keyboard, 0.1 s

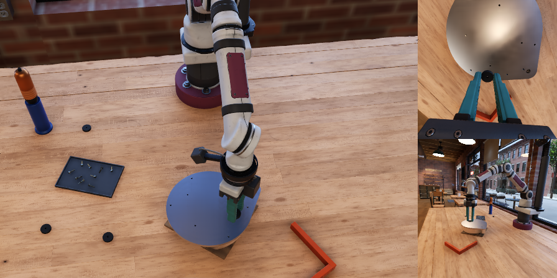R 58 845 507, 1 100 0, 49 -1 87, 23. Camera 954, 0 77 64, 100 0 0

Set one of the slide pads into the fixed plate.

> a20 f3 s2 e2 x22
